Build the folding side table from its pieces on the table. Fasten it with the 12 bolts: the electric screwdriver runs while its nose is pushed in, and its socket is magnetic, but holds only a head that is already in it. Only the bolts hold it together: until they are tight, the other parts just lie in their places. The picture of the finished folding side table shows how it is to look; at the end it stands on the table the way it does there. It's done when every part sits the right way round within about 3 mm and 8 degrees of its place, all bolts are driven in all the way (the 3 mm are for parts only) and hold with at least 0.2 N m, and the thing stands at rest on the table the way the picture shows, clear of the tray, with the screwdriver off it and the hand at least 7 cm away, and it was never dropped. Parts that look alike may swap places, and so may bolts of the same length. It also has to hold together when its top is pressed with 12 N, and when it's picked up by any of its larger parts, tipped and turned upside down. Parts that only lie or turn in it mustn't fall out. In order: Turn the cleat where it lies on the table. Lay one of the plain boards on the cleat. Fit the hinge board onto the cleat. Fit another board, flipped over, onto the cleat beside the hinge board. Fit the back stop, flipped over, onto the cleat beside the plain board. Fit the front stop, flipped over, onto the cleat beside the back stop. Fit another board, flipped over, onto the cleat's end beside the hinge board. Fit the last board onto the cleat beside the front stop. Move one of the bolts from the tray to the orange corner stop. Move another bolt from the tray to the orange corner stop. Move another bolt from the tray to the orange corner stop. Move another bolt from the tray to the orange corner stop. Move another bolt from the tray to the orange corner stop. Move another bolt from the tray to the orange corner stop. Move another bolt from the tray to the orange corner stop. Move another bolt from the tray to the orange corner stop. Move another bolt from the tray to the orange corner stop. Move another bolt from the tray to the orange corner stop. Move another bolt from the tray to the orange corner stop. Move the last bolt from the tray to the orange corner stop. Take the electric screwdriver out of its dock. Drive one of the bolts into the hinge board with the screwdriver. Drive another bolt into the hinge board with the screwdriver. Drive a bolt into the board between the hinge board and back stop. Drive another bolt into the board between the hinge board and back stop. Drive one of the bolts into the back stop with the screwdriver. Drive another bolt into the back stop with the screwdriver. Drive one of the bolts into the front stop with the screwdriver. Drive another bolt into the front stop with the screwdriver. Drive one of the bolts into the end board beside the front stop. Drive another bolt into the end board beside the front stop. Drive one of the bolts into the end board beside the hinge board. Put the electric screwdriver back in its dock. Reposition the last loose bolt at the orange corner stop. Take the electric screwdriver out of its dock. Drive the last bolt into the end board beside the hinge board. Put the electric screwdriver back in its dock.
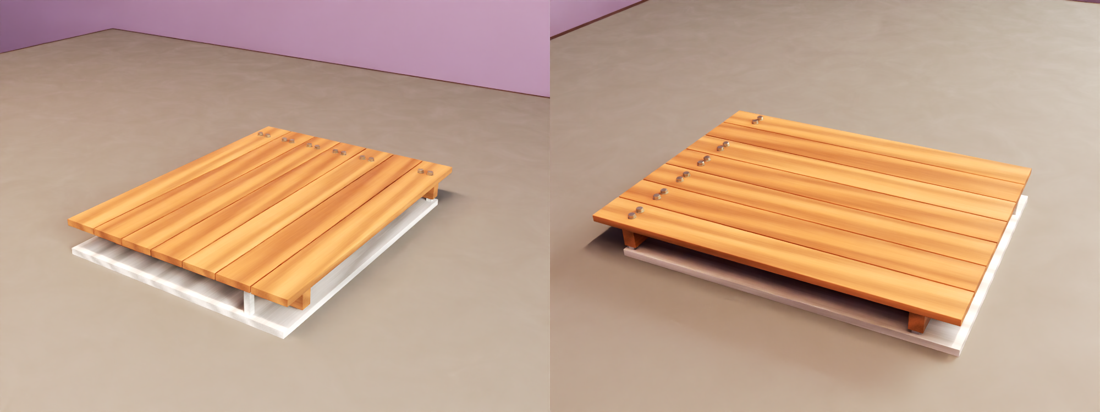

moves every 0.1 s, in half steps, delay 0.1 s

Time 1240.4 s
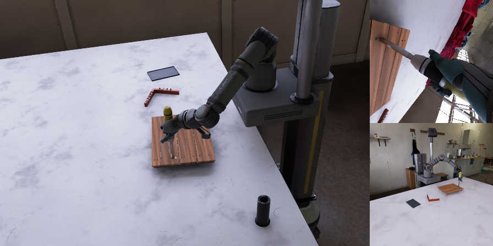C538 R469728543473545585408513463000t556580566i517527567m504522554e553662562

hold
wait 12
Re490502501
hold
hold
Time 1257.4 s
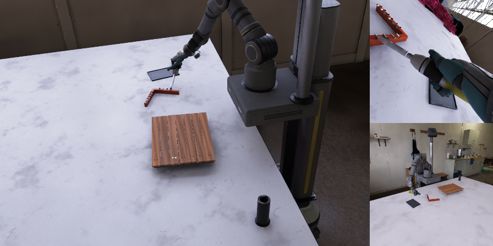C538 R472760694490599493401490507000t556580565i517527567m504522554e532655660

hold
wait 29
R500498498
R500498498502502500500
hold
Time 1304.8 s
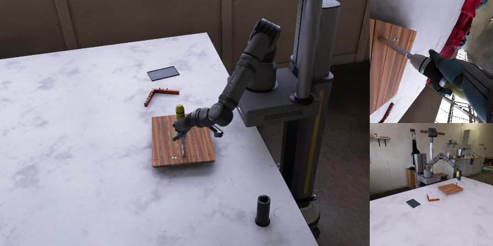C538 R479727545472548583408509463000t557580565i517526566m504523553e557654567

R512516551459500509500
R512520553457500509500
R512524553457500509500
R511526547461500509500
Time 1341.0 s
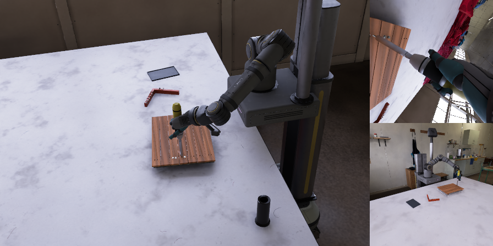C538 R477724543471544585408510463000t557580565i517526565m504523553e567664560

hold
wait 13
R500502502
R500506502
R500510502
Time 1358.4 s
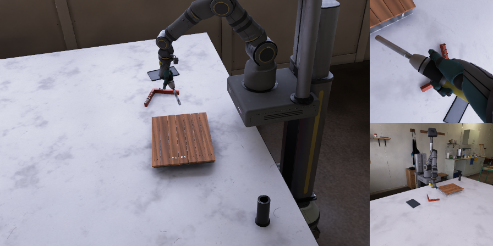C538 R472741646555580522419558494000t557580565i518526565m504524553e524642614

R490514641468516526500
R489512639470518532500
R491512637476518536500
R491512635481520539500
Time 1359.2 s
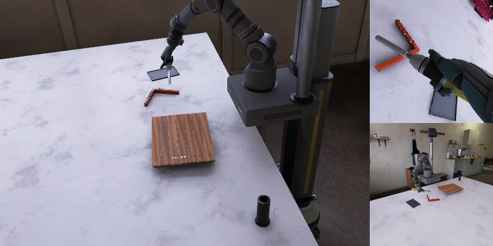C538 R467748689524597489403524500000t557580565i518526565m504524553e523653648

R496528590506522536500
R496538562506518528500
R496548528
R496550504
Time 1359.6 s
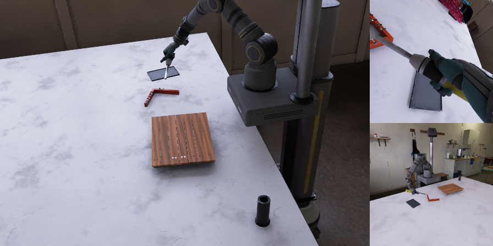C538 R466752703504599490401506512000t557580565i518526565m504524553e526658657

R497542492
R497528490
hold
R498504496502500502500
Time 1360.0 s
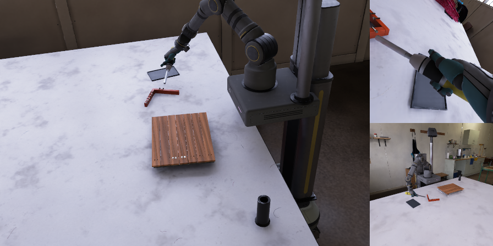C538 R466759703502599490401504513000t557580565i518526565m504524553e526660659

hold
R500498498
hold
hold
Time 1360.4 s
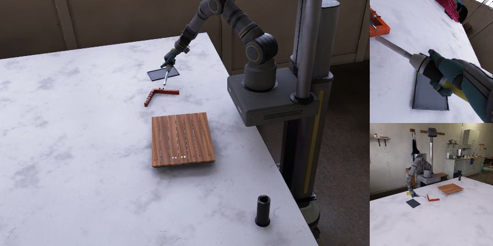C538 R465759702501600491401503513000t557580565i518526565m504524553e526660660

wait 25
R500498494
R501498490498502500500
R501496486
R501498484
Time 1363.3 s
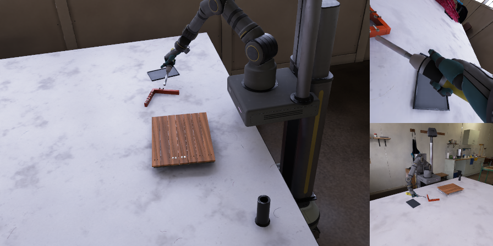C538 R465760702501600491401503513000t557580565i518526565m504524553e526660659

R499498484
R497500484
R497500484
R497500484
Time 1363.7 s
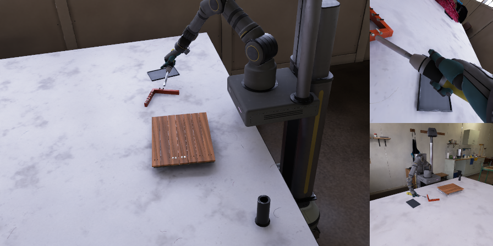C538 R465760699501600490401503514000t557580565i518526565m504524553e526659659

R497500488
R497500490
hold
R500500494
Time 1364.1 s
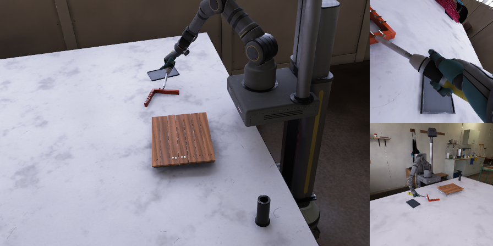C538 R465760697501600490401503514000t557580565i518526565m504524553e526658658

R500500496
R500500496
R500498496
R498498494
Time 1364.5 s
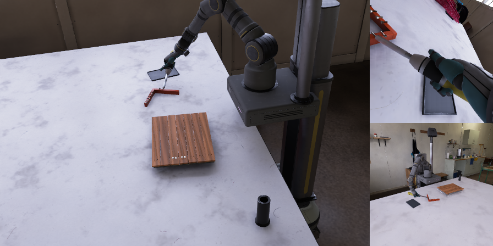C538 R465760697501600490401503514000t557580565i518526565m504524553e526658658

R498498494
R498498494
R500498500
hold
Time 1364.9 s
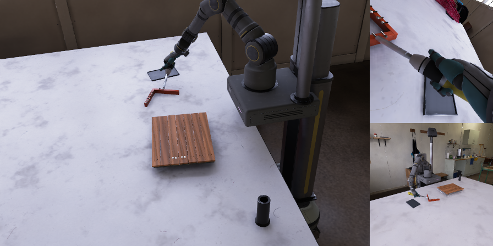C538 R465761696501600490401503514000t557580565i518526565m504524553e526658658

hold
hold
hold
hold
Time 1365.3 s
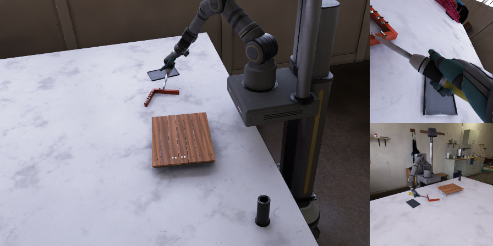C538 R465761696501599490401503514000t557580565i518526565m504524553e526658658

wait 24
R500496498
R500498498502502500500
R502498496
R500500498
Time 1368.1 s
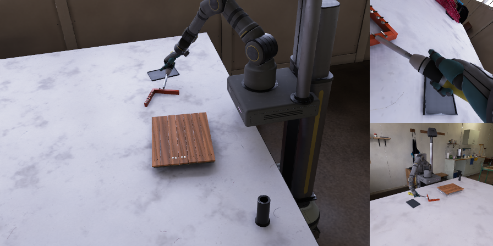C538 R465761696501600491401503515000t557580565i518526565m504524553e526658658

R498502498500500500500
hold
R498502498
R500500498
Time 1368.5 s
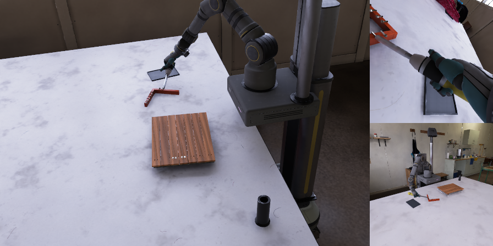C538 R465761696501600491401503515000t557580565i518526565m504524553e526658658

hold
R500506498496500502500
R500518498484500505500
R500530498474500508500
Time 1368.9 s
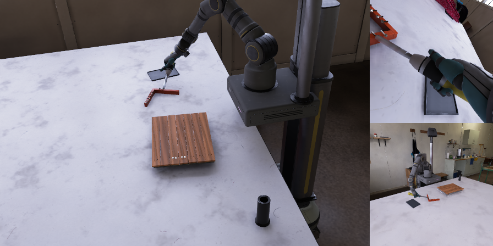C538 R465761696501599489401502515000t557580565i518526565m504524553e526658659

R500540496468500508500
R500534494470500500500
R504524494475504484500
R507512491482506467500
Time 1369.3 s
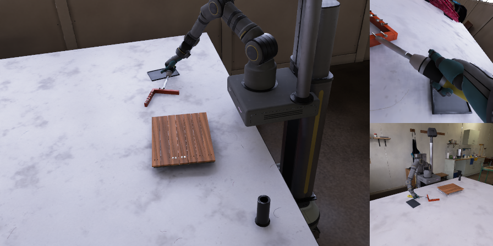C538 R465767696498597474401502515000t557580565i518526565m504524552e526665663

R509502491487508457500
R509496491489508451500
R511494491490508449500
R511492491490508449500
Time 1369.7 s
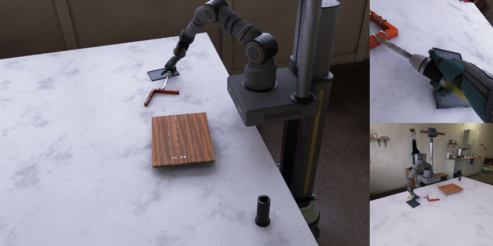C538 R468767695520591464405527518000t557580565i518526565m504524552e518670659

R509492491490508449500
R509490491490508449500
R509490491490508447500
R510488495490508447500
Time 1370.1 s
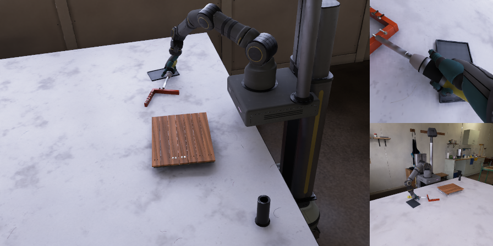C538 R470766694541581458417552519000t557580565i518526565m504524552e513676656

R510488495490508447500
R510490495491506457500
R508494495496504470500
hold
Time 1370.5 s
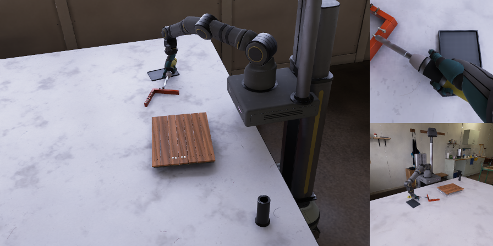C538 R472764693557566452433572519000t557580565i518526565m504524553e511687657

R502498498
hold
hold
hold
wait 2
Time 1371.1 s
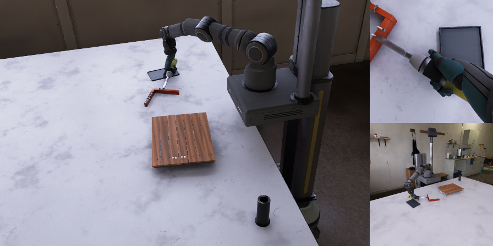C538 R472764693559564451435574519000t557580565i518526565m504524553e511688657

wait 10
R498498500
R500496502
R500496506
R501492508
R501486512
R501472510
R501462510
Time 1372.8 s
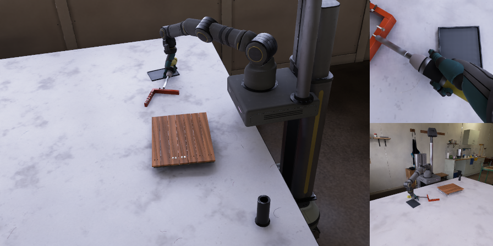C538 R472763694559565452435574519000t557580565i518526565m504524553e511689658

R500458506
R500462504
hold
hold
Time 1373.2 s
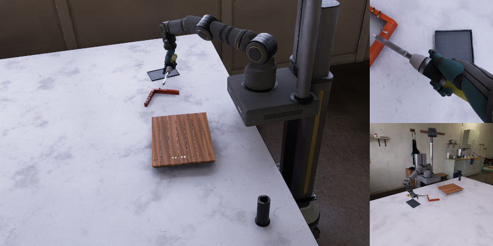C538 R473758695559565452435574519000t557580565i518526565m504524553e512686658

hold
hold
hold
hold
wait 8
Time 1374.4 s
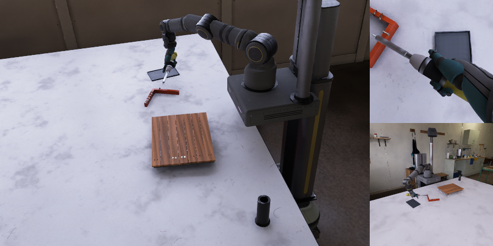C538 R473756695559565452435574519000t557580565i518526565m504524553e512686658

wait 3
R500492498
R499484492
R498470476504496498500
R499458454506492496500
R497454428511486491500
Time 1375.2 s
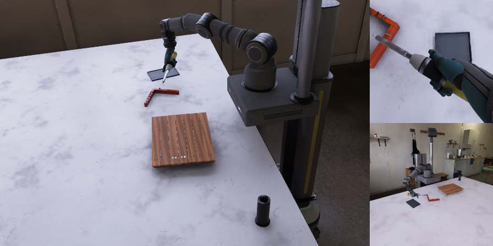C538 R473754694560565453435574519000t557580565i518526565m504524553e511681655

R497458404513482489500
R497470390515478487500
R498480384517478487500e485434393
R498482384519476489500
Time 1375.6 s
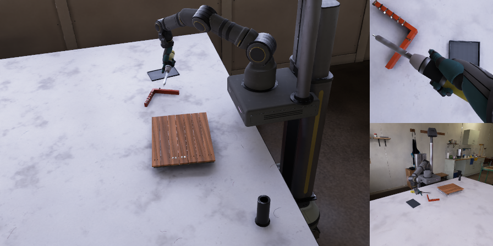C538 R473749682566564461437576518000t557580565i518526565m504524553e508670645

R500480382519474489500
R500474380521472491500
R498470378522472493500
R496470376522470495500
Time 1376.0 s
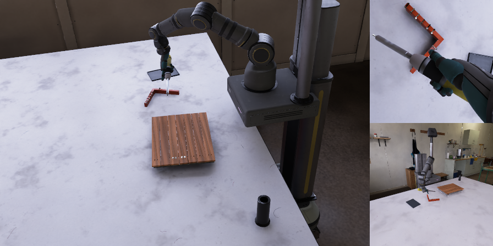C538 R473746663575563480440578518000t557580565i518526565m504524553e508659624

R493470374522470497500
R495472370522468499500
R497472370522468500500
R499474368522466500500e542470409
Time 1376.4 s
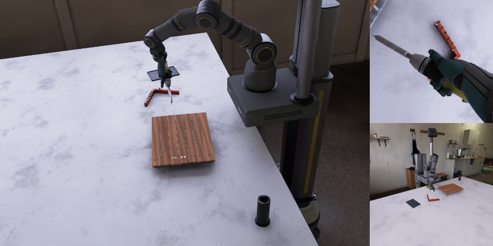C538 R472742644578562500439577518000t557580565i518526565m504524553e513653610

R499474368522464502500
R501474366522462506500
R500472360523460508500
R500472358523460512500
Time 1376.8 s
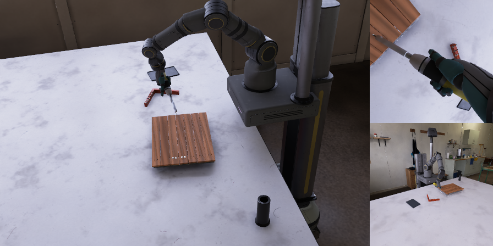C538 R472738624575562522434574515000t557580565i518526565m504524553e521649597

R500472356523458512500
R500472356521456515500
R504470357519454517500
R504470359515452519500
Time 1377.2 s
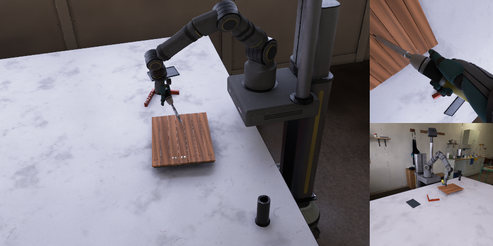C538 R471734603563563546427568508000t557580565i518526565m504524553e529647587

R506470359513450521500
R506470359512450523500
R507472361510450523500
R509472367508450524500e553506460
